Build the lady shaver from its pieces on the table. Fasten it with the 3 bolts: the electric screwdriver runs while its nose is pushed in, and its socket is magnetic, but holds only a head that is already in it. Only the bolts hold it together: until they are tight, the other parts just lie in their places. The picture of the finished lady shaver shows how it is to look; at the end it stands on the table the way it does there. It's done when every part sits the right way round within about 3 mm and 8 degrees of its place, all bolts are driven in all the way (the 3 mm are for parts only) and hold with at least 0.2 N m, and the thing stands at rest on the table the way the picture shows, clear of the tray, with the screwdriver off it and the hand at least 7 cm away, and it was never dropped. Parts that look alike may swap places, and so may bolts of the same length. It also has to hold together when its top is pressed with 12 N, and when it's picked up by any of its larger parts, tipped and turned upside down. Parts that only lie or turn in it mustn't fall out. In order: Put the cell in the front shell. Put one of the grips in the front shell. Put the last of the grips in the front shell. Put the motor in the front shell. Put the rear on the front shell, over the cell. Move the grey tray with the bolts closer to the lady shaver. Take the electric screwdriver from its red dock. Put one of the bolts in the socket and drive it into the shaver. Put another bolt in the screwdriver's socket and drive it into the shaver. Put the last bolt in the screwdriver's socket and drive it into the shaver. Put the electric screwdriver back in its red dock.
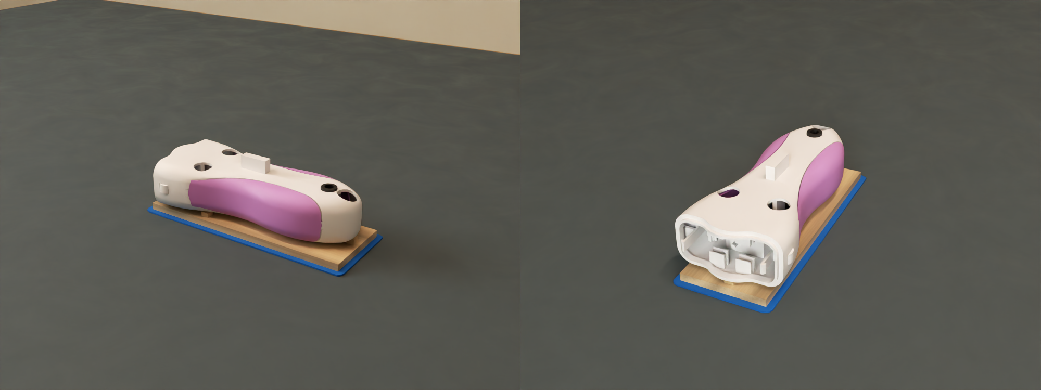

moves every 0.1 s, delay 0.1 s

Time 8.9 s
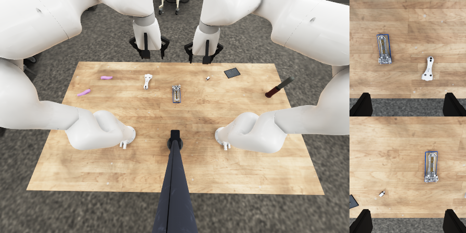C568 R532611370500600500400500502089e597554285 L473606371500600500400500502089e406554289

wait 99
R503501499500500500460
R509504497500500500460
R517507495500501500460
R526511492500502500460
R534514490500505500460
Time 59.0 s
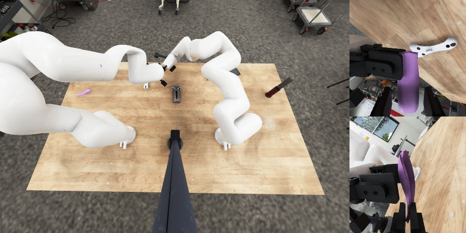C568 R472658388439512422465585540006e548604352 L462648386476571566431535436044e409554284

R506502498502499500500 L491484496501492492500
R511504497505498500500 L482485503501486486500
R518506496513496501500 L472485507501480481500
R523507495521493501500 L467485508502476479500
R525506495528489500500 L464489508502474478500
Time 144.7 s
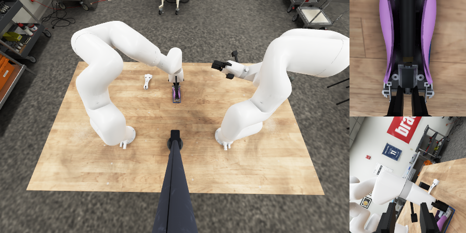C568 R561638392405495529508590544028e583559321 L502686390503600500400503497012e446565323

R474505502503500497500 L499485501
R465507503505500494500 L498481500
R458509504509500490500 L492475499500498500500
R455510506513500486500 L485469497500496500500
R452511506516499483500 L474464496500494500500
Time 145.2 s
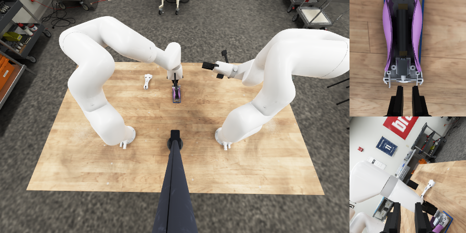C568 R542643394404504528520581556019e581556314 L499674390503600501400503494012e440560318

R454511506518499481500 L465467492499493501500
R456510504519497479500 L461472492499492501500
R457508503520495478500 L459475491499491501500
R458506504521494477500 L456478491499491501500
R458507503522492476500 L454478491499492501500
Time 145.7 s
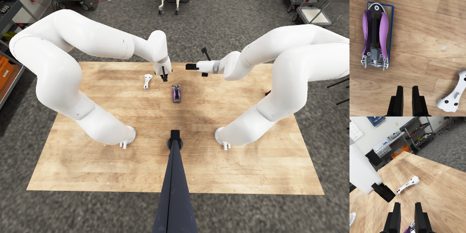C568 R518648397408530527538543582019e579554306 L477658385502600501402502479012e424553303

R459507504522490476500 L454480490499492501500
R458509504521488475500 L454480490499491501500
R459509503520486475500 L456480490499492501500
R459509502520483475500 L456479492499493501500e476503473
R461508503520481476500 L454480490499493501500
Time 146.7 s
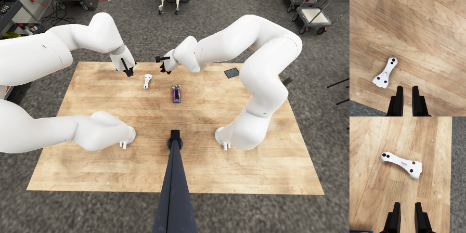C568 R476656401445582516472464589019e555561311 L429636374501600501410501456012e401558272

R465508501510474480500 L479488496
R467510502508472480500e465523508 L486492497
R471511503507472480500 L494496499
R470511501505471481500
R471513502503471482500
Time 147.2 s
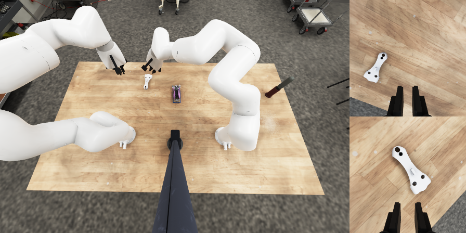C568 R457662401473596507420474554019e537575317 L422632373500600500410500456012e400559269

R474514504501473483500
R476517503500476485500 L500500500
R478518502499479488500
R485520502499484492500
R491520502499490495500
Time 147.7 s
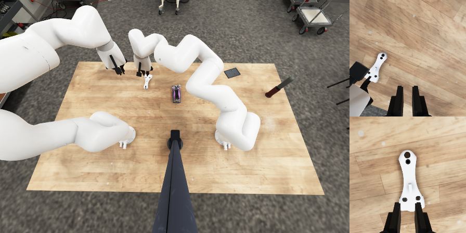C568 R446672403498600501401498514019e525601330 L422632373500600500410500456012e400559269

R494517501499495498500
R497513500
R498505500
hold
hold
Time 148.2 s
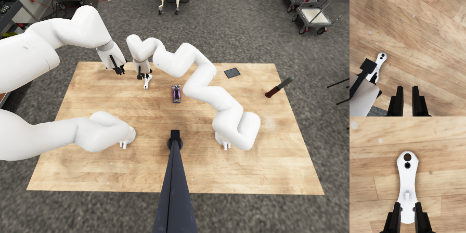C568 R444677403500600500400500510019e524608332 L422632373500600500410500456012e400559269

hold
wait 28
R500502500
R500508501
R500515501
R501516500
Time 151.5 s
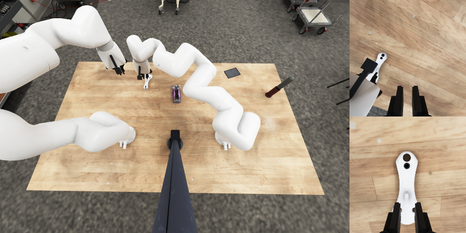C568 R444680403500600500400500510019e524609332 L422632373500600500410500456012e400559269

R501513499
R500511500500500500500
R500511499
hold
R499501500
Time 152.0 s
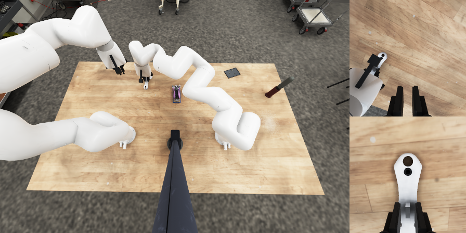C568 R445687403500600499401500510019e524611332 L422632373500600500410500456012e400559269

hold
R500501500500500500481
hold
hold
hold
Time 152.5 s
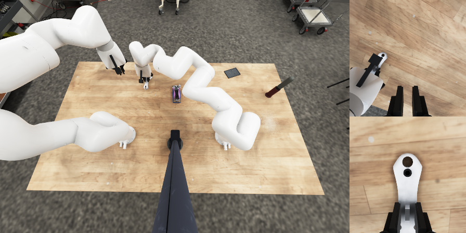C568 R445687403500600499401500510016e524611332 L422632373500600500410500456012e400559269

hold
hold
hold
hold
hold
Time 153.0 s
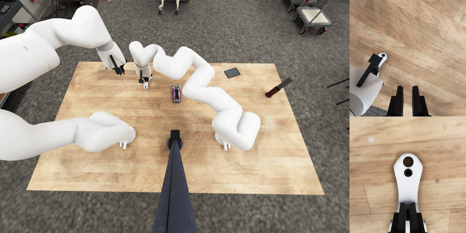C568 R445687403500600499401500510005e524611332 L422632373500600500410500456012e400559269

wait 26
R501495500
R501488500
R502478499
R505471498
R513467495500499500500e505466486
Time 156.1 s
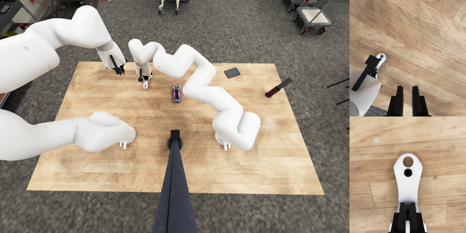C568 R445680402500600500401500510005e525605331 L422632373500600500410500456012e400559269

R525467489500498499500
R533472483500498499500
R539481480500498499500
R543488478499497499500
R546491477499497499500
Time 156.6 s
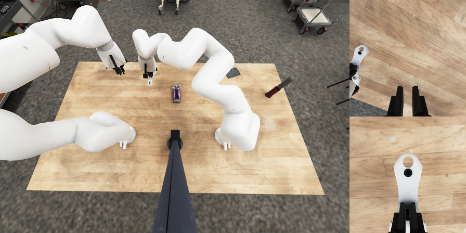C568 R461665395500600500400500506005e535577318 L422632373500600500410500456012e400559269

R547492479500497500500
R547495480499497499500e531471480
R546499480499498499500
R546503478500498499500
R543510478500497499500
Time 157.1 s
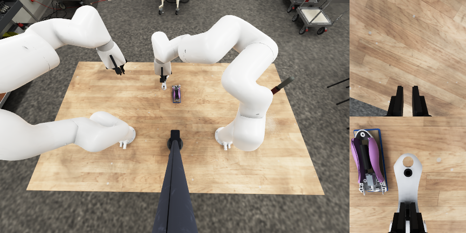C568 R487662383500600500400500501005e554561307 L422632373500600500410500456012e400559269

R539517479499497499500
R533522486499498499500
R521524493
R510522496
R504517498
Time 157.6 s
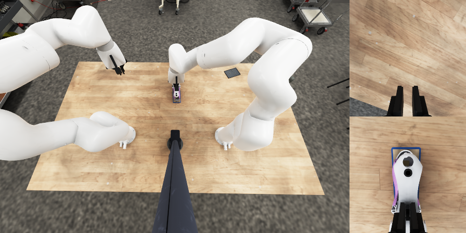C568 R504673375501600499400501497005e560558305 L422632373500600500410500456012e400559269

R500509501
hold
hold
R500500500
hold
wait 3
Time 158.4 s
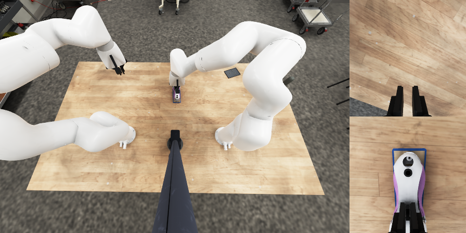C568 R504676375501600499400501497005e559558306 L422632373500600500410500456012e400559269

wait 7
R499501499501500500500
R498502498503500499500
R497502497504499499500
R498501499504499499500
hold
R500501500
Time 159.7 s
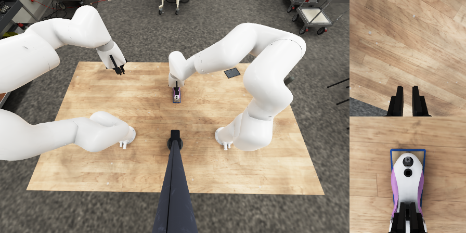C568 R503677374503600504400503496005e558558305 L422632373500600500410500456012e400559269

R500501500
R500502500
hold
hold
R500500501
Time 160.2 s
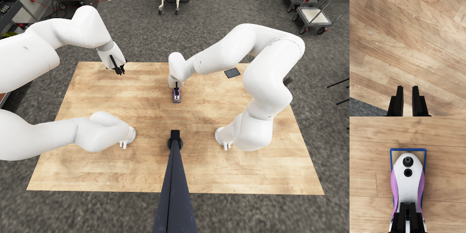C568 R503678374503600504400503496005e558558305 L422632373500600500410500456012e400559269

hold
R500501501499501499500
R499502501496501497500
R499501500496500497500
R499500500
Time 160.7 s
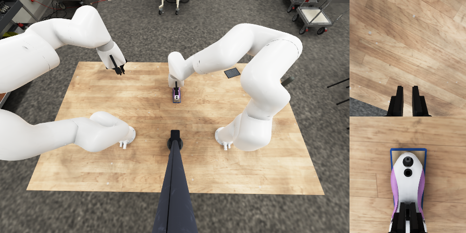C568 R503679375505600501400505497005e556560306 L422632373500600500410500456012e400559269

hold
R500501500499500500500
hold
R501500500
R502500500
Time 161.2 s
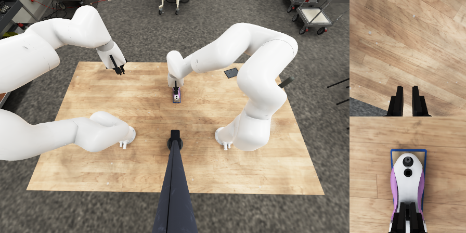C568 R503679375506600499400506497005e555560307 L422632373500600500410500456012e400559269

R502501501
R502501501500500503500
R501501500500500505500
R501500500500500506500
R500501500500500505500
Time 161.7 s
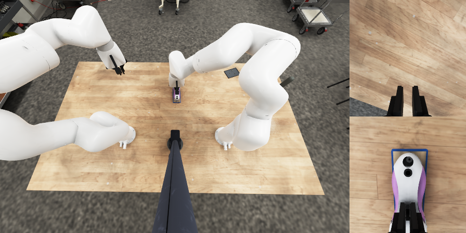C568 R504679375501600499400501497005e558559307 L422632373500600500410500456012e400559269

R500500500500500504500
R500500499500500503500
hold
R500501500
R499500500
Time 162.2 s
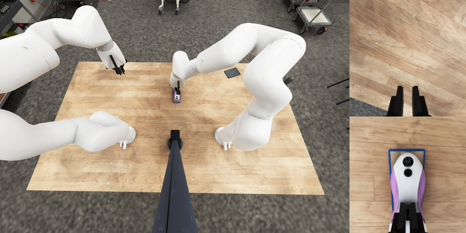C568 R504679375495600500400495497005e559558307 L422632373500600500410500456012e400559269

hold
R499500500500500499500
R499501500500500498500
R499501500500500497500e493502498
R499501500500500496500
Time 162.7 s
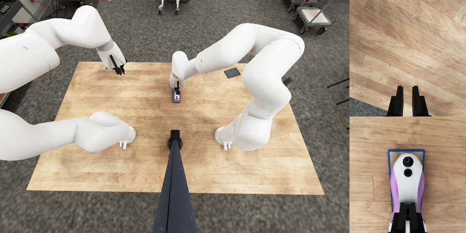C568 R503680375497600499400497497005e557559306 L422632373500600500410500456012e400559269

hold
R500500501
hold
hold
hold
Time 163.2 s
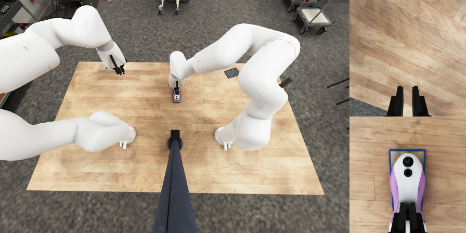C568 R503680375500600499400500497005e556559306 L422632373500600500410500456012e400559269

hold
hold
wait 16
R500501500
R501502499
hold
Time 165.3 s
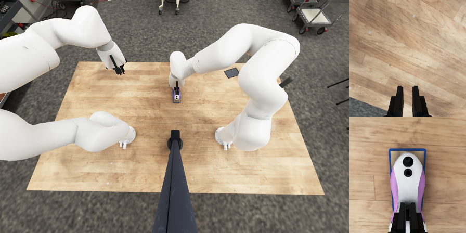C568 R503680375500600499400500497005e556559306 L422632373500600500410500456012e400559269

R500501499
hold
hold
hold
R502500500
R502501499
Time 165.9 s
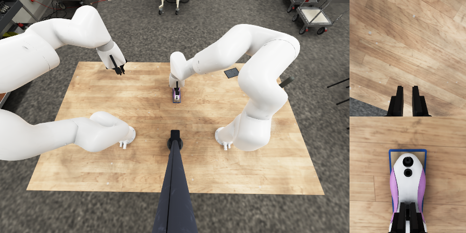C568 R503680375500600500400500497005e556559306 L422632373500600500410500456012e400559269

hold
hold
R500501498
R500502499
hold
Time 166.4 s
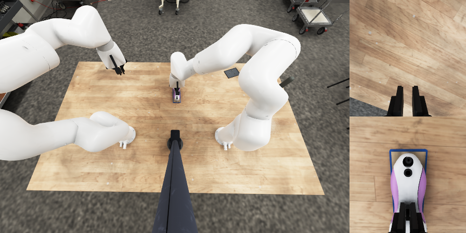C568 R504680375500600500400500497005e556559306 L422632373500600500410500456012e400559269

hold
R500501499
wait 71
R500501499500500500514
R500501499500500500508
hold
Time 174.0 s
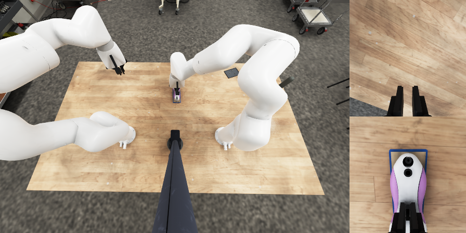C568 R504681375500600500400500497005e556560307 L422632373500600500410500456012e400559269

hold
hold
R500497501
R500493502
R501486503
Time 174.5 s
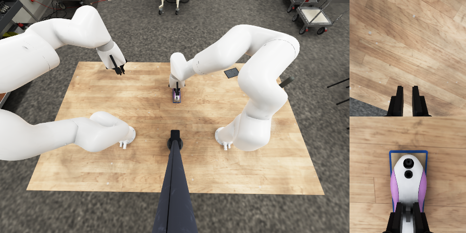C568 R504680374500600500400500497014e557559306 L422632373500600500410500456012e400559269

R503481503500501500540
R513477507500505500540
R526476511500508500540
R539478517500511500540
R546482518499513500540
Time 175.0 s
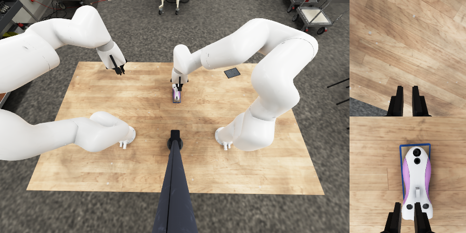C568 R512669379500600500400500506027e568555304 L422632373500600500410500456012e400559269

R548487520499515499540
R547489522500515499540
R546492520500514500540
R548494519500515500500
R548496519500515500500
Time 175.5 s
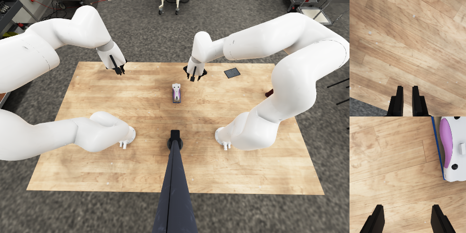C568 R538663390500600500406500533071e577554303 L422632373500600500410500456012e400559269

R548498520500515499500
R546498521500515499500
R547499520500515500500
R549501519500515500500
R549503521500514500500
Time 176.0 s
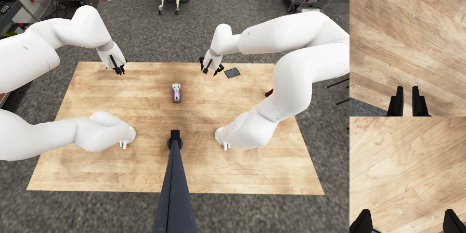C568 R565662400500600500419500559089e578555306 L422632373500600500410500456012e400559269

R549507520500514500500e483507519
R551508522500515500500
R547508522501515499500
R546507521501515499500
R547508520500515500500
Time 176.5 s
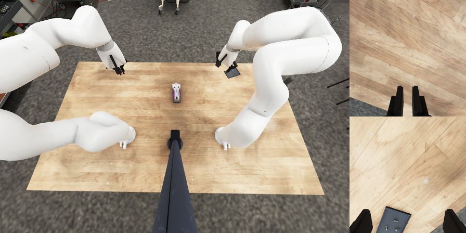C568 R591665412500600499439501579089e570560320 L422632373500600500410500456012e400559269

R546509521500514500500
R544513520501513500500
R544517518501513500500
R536521514500511500500e503521529
R521524510500507500500
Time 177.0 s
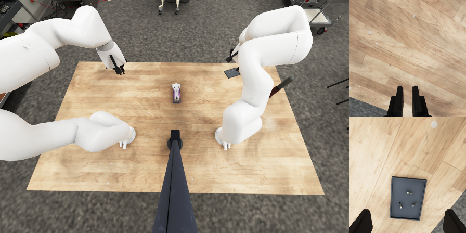C568 R616673422500600499461501592089e571571338 L422632373500600500410500456012e400559269

R510523507501504500500
R504518502
R499509501
hold
hold
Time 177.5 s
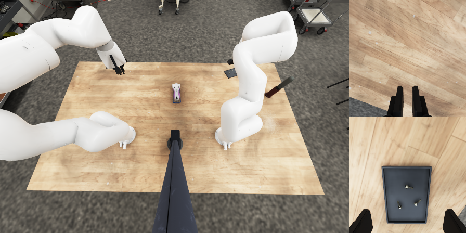C568 R620682424500600499466501594089e571575342 L422632373500600500410500456012e400559269

hold
hold
R500500500
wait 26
R501504500
R502511500
R502516499
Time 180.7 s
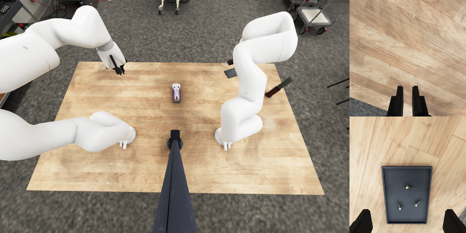C568 R621683424500600500466500594089e571576343 L422632373500600500410500456012e400559269

R501516499
R501514499
R501512499
R500510500e497506504
R498509500
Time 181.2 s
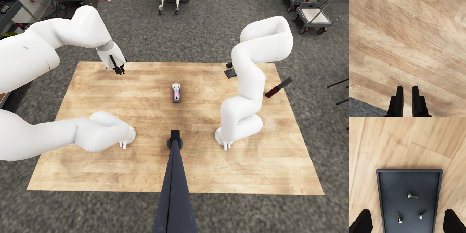C568 R621691424500600500466500594089e571579346 L422632373500600500410500456012e400559269

R499505501
R501503500
hold
R500500500
R500499500500500500471
